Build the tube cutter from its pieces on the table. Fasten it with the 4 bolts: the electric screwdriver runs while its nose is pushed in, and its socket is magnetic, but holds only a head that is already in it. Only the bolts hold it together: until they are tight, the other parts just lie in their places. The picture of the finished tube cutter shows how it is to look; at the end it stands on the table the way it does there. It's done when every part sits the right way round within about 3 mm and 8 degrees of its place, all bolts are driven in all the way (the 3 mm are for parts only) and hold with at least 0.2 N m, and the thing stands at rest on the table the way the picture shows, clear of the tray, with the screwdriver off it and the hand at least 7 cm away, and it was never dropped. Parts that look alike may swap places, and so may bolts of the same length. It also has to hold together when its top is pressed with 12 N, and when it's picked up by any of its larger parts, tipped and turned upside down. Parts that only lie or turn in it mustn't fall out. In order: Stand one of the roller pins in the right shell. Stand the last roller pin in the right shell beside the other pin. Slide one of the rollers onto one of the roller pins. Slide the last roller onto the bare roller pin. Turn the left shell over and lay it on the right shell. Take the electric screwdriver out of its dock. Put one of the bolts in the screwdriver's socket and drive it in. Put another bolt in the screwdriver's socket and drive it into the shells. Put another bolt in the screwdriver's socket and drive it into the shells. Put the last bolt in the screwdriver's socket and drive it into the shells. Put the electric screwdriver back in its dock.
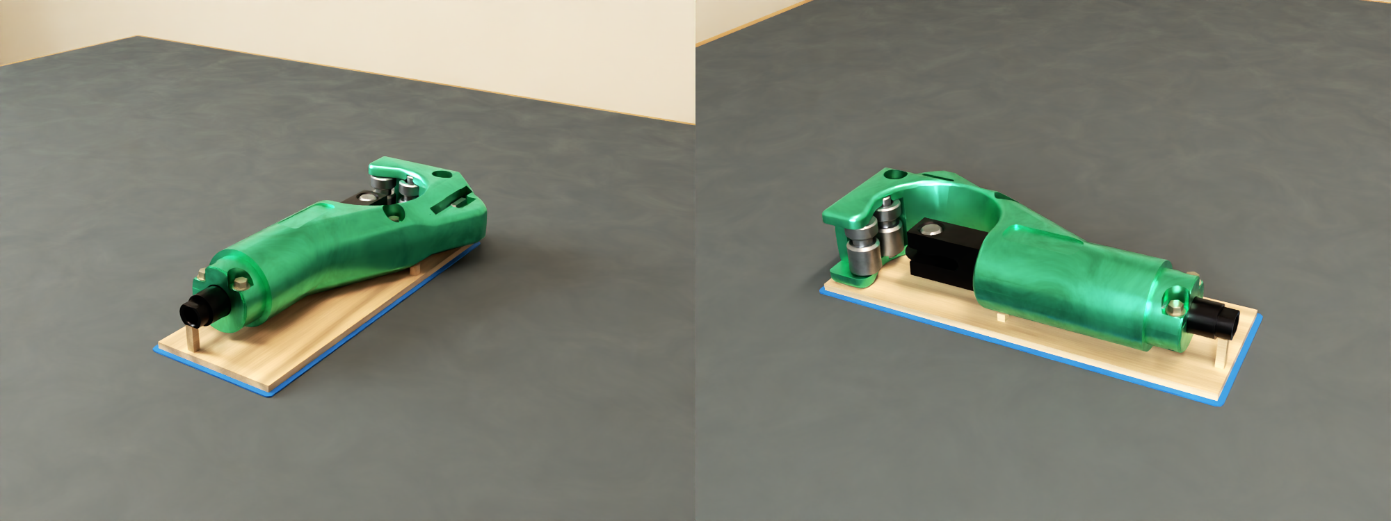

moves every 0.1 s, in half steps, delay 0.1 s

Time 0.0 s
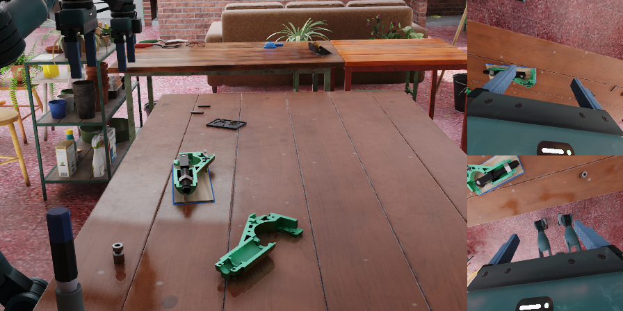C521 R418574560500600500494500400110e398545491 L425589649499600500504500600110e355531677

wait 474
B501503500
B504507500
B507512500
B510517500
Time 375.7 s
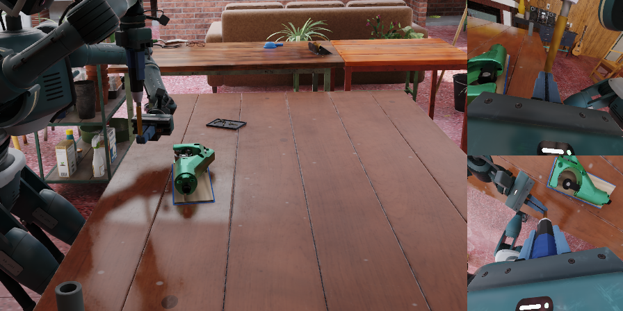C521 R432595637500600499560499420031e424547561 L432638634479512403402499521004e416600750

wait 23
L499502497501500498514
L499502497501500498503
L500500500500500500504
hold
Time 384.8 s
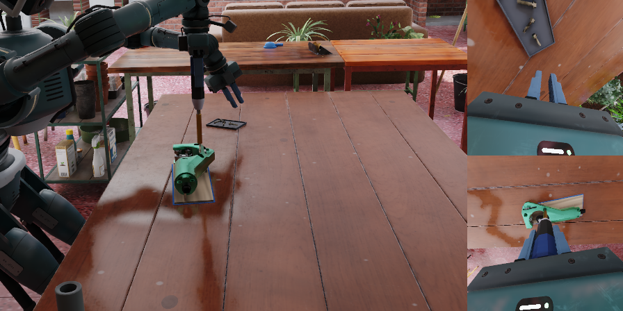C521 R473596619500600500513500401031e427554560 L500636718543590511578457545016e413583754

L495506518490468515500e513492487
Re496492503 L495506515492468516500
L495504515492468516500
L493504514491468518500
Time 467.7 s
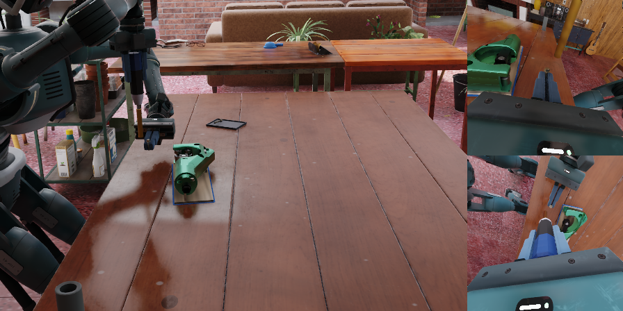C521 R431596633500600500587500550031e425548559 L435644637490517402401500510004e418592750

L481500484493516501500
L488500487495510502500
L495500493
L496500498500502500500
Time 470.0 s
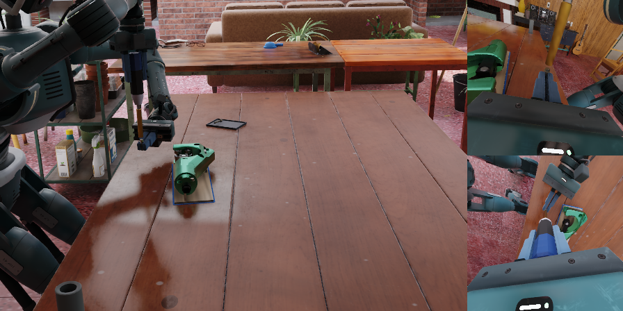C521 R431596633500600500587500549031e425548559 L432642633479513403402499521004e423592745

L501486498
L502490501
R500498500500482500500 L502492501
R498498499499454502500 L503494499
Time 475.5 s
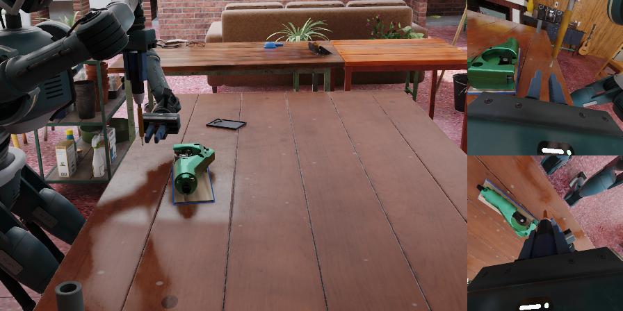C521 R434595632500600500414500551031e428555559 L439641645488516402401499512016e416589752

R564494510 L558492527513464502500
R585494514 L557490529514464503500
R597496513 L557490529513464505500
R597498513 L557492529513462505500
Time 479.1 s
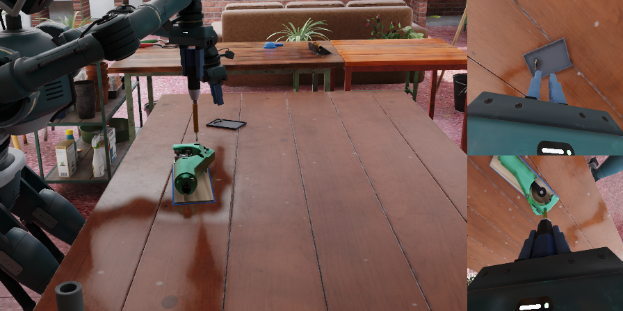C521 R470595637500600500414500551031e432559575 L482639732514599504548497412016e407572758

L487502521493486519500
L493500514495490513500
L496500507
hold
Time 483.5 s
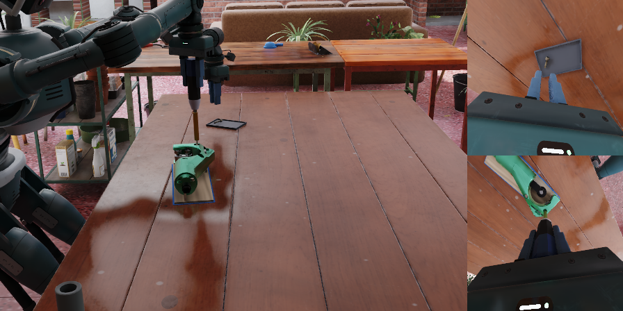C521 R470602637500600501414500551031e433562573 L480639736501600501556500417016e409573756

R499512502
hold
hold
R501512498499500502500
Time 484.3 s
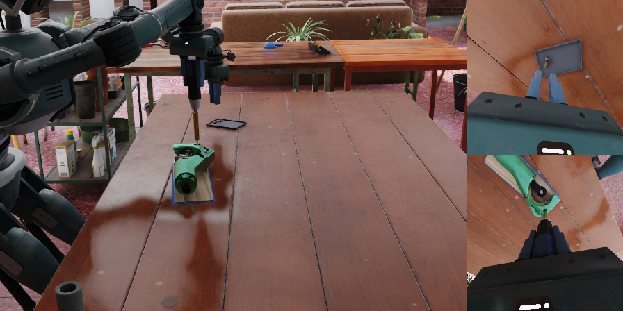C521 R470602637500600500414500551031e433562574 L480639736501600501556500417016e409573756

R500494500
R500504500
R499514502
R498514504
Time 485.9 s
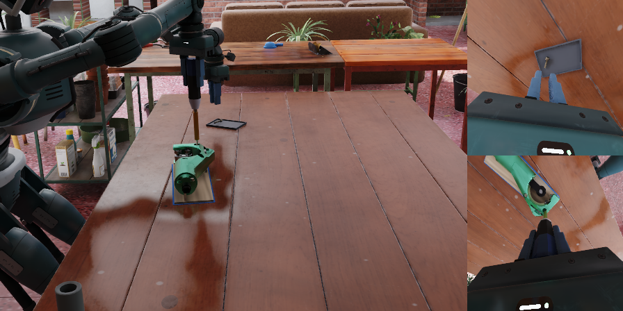C521 R470602638500600500414500551031e433562574 L480639736501600501556500417016e409573756

R507508495
R512508499
R509508505
R502506510
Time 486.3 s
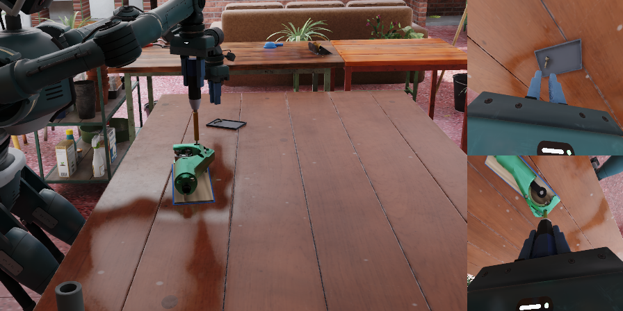C521 R471602637499600500414499551031e434562574 L480639736501600501556500417016e409573756

R495496509
R497496501
R500496496
R500498496
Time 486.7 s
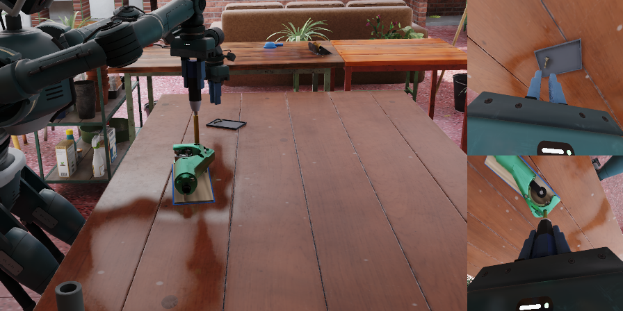C521 R471603638499600499414500551031e434563575 L480639736501600501556500417016e409572756

hold
hold
hold
R500498500
R498508499
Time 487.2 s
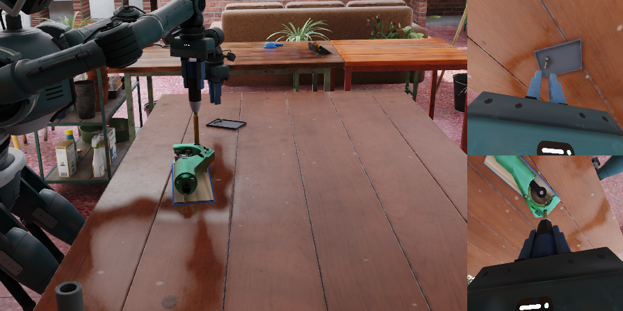C521 R471603637499600499414500551031e434563574 L480639736501600501556500417016e409572756

R499522497
R499526497
R498522499
R500518500
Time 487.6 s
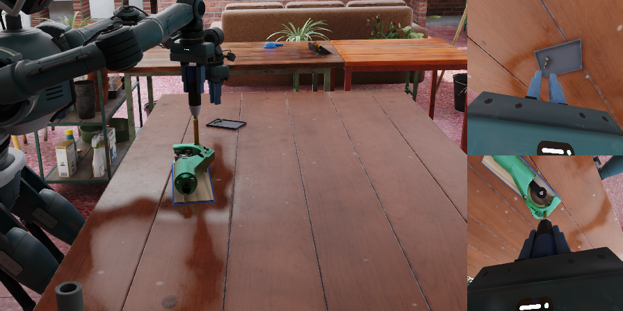C521 R470606637499600500414500551031e434564573 L480639736501600501556500417016e409572756

hold
hold
hold
hold
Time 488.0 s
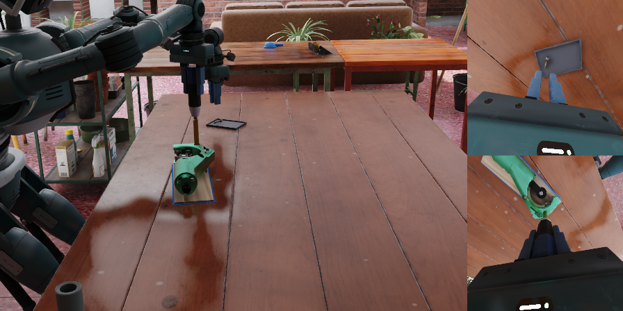C521 R470607637500600500414500551031e434565572 L480639736501600501556500417016e409572756

hold
R500514500
hold
hold
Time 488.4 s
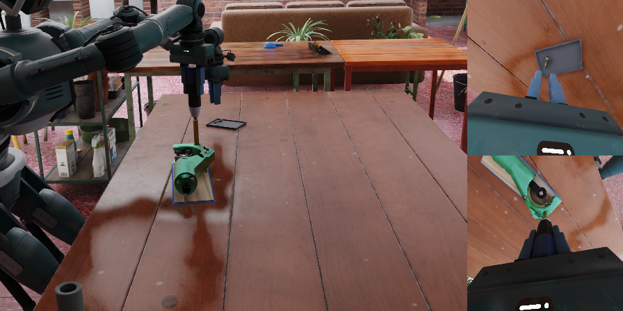C521 R470607637500600500414500551031e434565572 L480639736501600501556500417016e409573756

hold
hold
R502514501
hold
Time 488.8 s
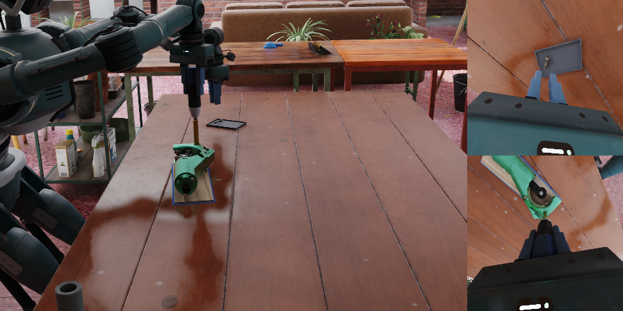C521 R470607637500600500414500551031e434565572 L480639736501600501556500417016e409573756

R500514500
hold
hold
hold
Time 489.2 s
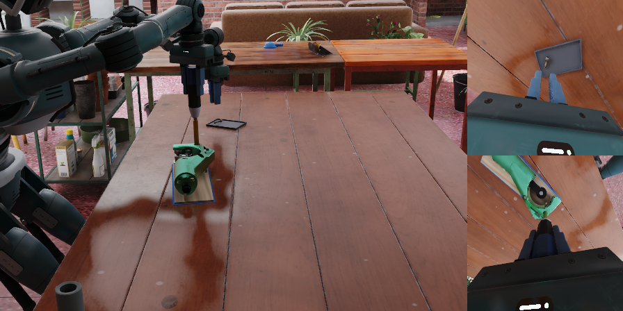C521 R470607637500600500414500551031e434565572 L480639736501600501556500417016e409572756

R502514501
hold
hold
R500514500
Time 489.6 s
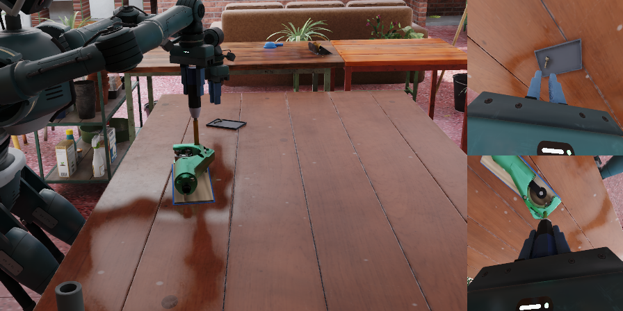C521 R470607637500600500414500551031e434565572 L480639736501600501556500417016e409572756

hold
hold
hold
hold
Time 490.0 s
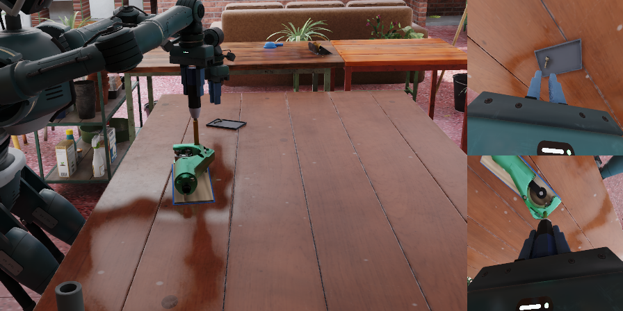C521 R470608637500600500414500551031e434565572 L480639736501600501556500417016e409572756

R500514500
hold
hold
R502514501
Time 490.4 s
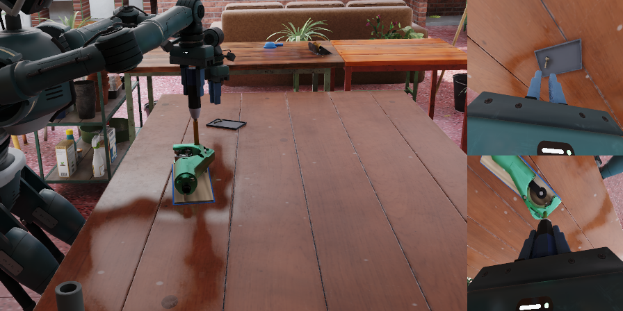C521 R470608637500600500414500551031e434565572 L480639736501600501556500417016e409572756

hold
hold
R500514500
hold
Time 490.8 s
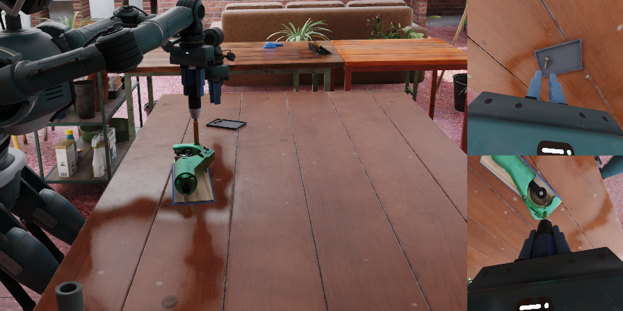C521 R470608637500600500414500551031e434565572 L480639736501600501556500417016e409572756

hold
hold
hold
R500514500
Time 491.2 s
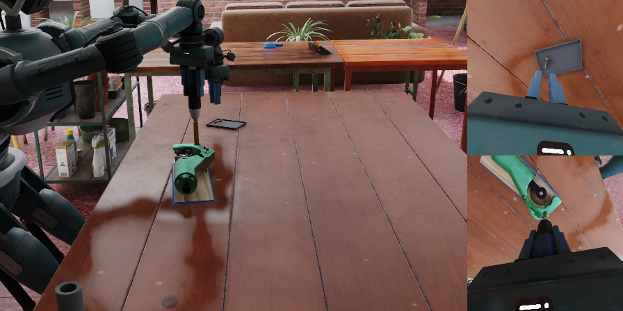C521 R470608637500600500414500551031e434565572 L480639736501600501556500417016e409572756

hold
hold
hold
hold
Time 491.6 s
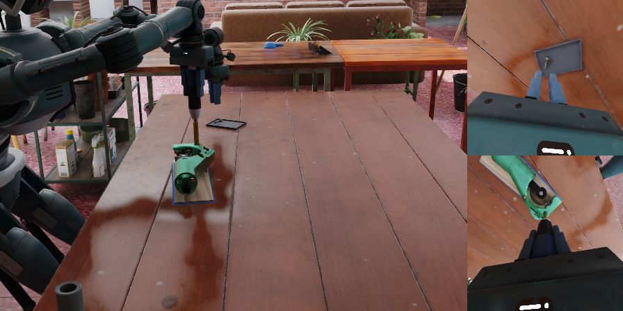C521 R470608637500600500414500551031e434565572 L480639736501600501556500417016e409572756

hold
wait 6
Re509532500
R500512500
R501508498
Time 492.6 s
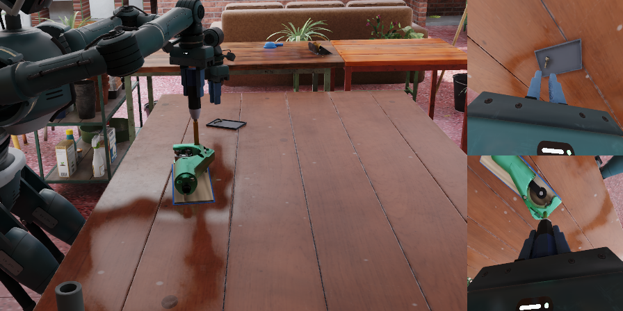C521 R470608637500600500414500551031e435567572 L480639736501600501556500417016e409572756

R501498498
R500484500
R499470502
R496452503e491460509
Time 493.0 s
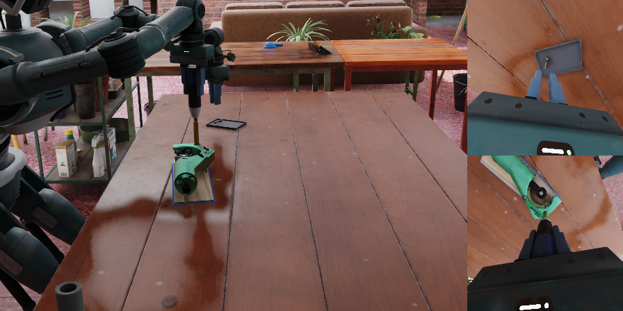C521 R470607637499600500414500551031e435568572 L480640736501600501556500417016e409572756

R497448501
R500462500
R503478499
hold
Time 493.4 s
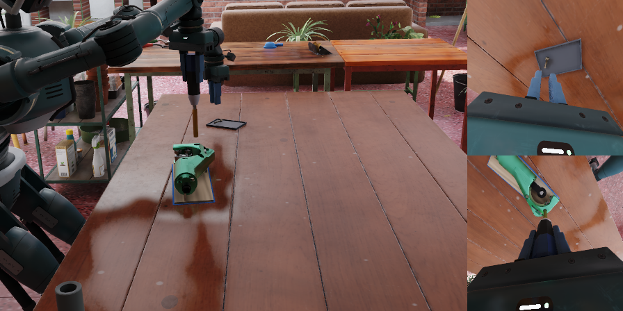C521 R470598637500600500414500551031e434562574 L480639736501600501556500417016e409572756

hold
R500498500
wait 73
L500504500500500500503
L503510499
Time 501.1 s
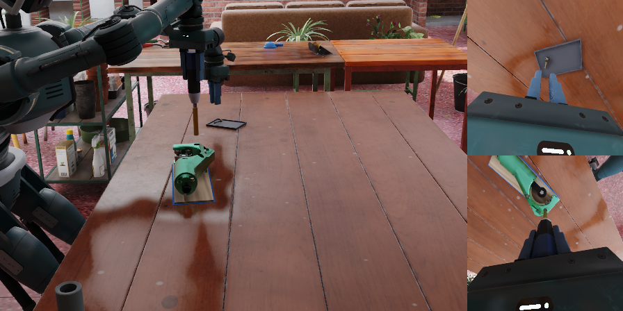C521 R470597637500600500414500551031e433561574 L480640736501600501556500417016e409572756

L504520500500500500495
L504532500
L502544501500500500497
L500548500
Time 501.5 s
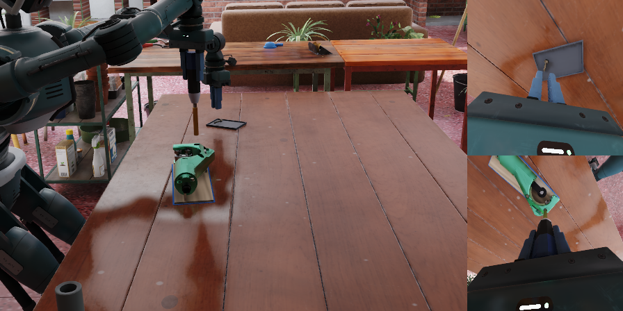C521 R470597637500600500414500551031e433561574 L481645736501600501556500417011e410573755

L500546500
L500538500
L500530500
L500522500
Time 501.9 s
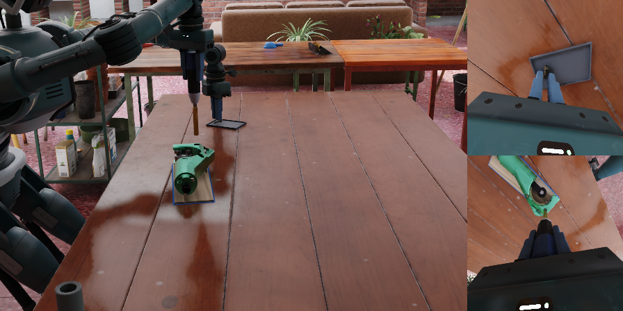C521 R470597637500600500414500551031e433561574 L481654736501600500556500417011e412577755

L503516499
L503510499
hold
hold
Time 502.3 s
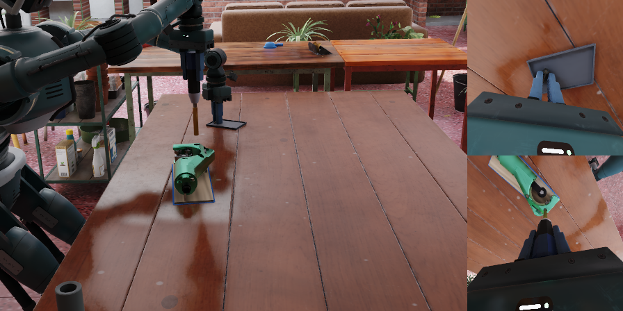C521 R470597637500600500414500551031e433561574 L481657736501600500556500417011e413579754

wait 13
L500502500500500500489
hold
hold
hold
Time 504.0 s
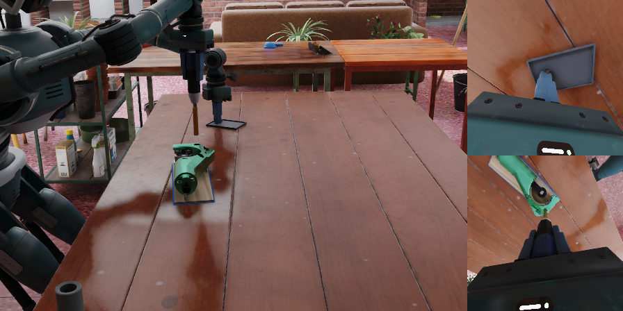C521 R470597637500600500414500551031e433561574 L481657736501600500556500417000e413579754

R496498498 L500500500
R490498497e496492491 L500492500e501490498
R477496497 L500480500
R460494495e491484478 L498470495502504496500
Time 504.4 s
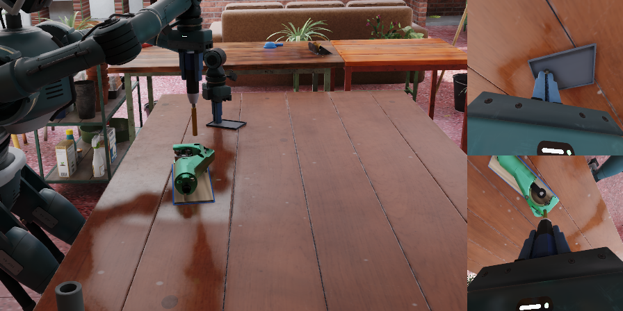C521 R469597636500600500414500551031e433561574 L481656736501600501556500417004e413578754

R443492493e485474468 L495466488504508493500
R424492491 L493466478504512488500
R409490490 L490470470504514484500
R404490490 L484482461506520479500
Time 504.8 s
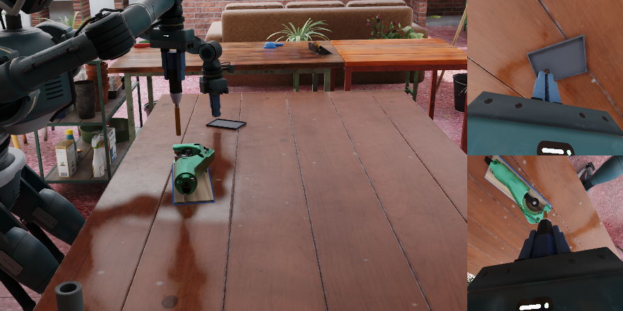C521 R456596635500600500414500551031e431557567 L480649733507600503551499414004e410575756

R411492491 L479492453506524474500
R423494492e488484478 L478498446505526473500
R439496496 L481498444504526475500
R458494499 L482496446502526474500e476516517
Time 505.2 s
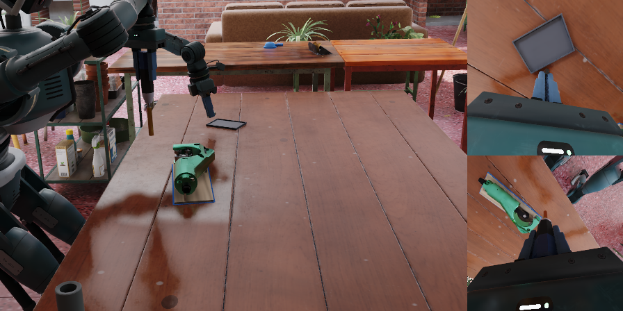C521 R438595633500600500414500551031e428554561 L476648723525597504535495406004e403575761

R473494500 L481496448500526473500
R486496502 L481498450499528475500
L481500448500530478500
L483500449498530477500
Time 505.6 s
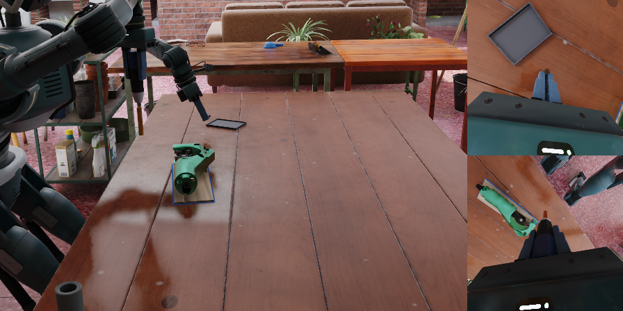C521 R433595633500600500414500551031e428552560 L472647712543590498514491401004e398578764

L481500448497530476500
L478498446496530478500
L477498444495530479500
L477498444495530479500
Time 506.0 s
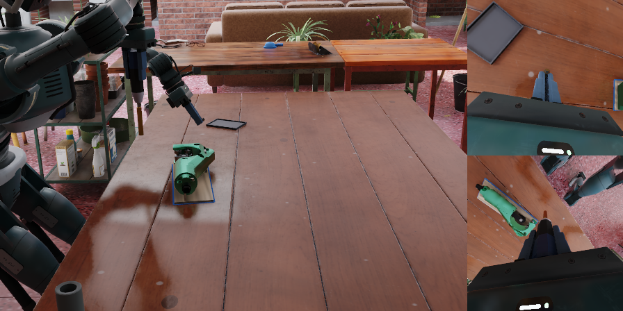C521 R433595633500600500414500551031e428552560 L468647701555582485491489401004e394580766

L479498444495532479500
L478496446492532480500
L478496446491534482500
L476496445491534482500
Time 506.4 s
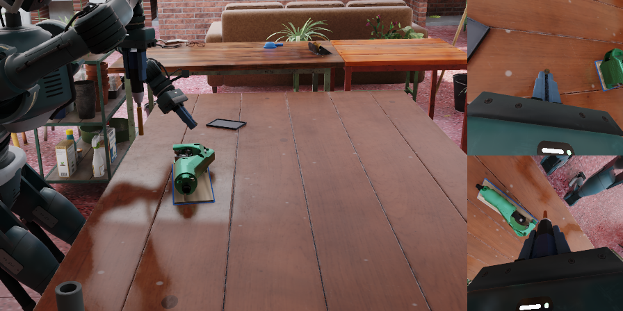C521 R433595633500600500414500551031e428552560 L464646690561572468467487406004e392583767

L473496446491532482500
L472498445490532484500
L472498445488534483500
L474498449488534485500
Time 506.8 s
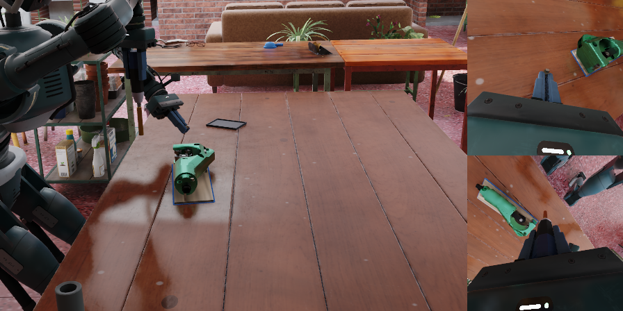C521 R433595633500600500414500551031e428552560 L458646678560562449444487418004e391585767

L475498452489534486500
L473498451488534487500
L473496451488534487500
L472494450487534487500
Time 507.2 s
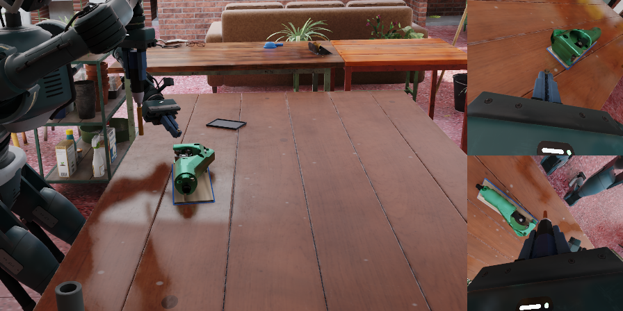C521 R433595633500600500414500551031e428552560 L453646668551551431425487436004e392587767

L471494452486534488500
L468498452486534488500
L470498453487534491500
L472498454487534491500
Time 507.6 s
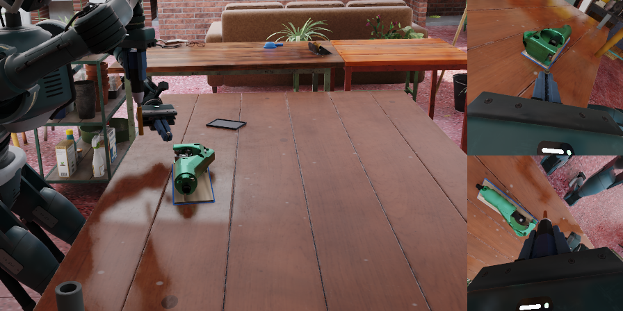C521 R433595633500600500414500551031e428552560 L447645658536540416410490457004e396590765

L474496453487534491500
L473498452487534491500e535522480
L472496454487534491500
L471496456486534493500
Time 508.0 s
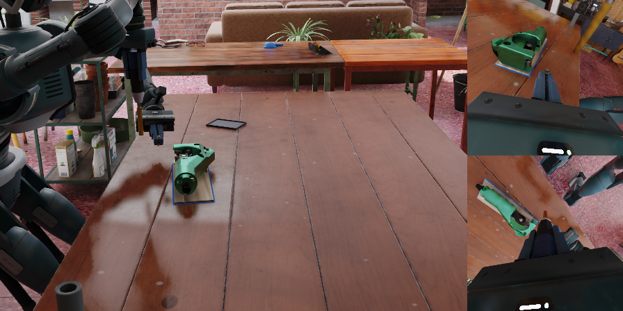C521 R433595633500600500414500551031e427552560 L441644648515530406402493482004e403593761

R500496500 L471494456486534493500
L472498459486534493500
L474500462485532495500
L478500469488526496500
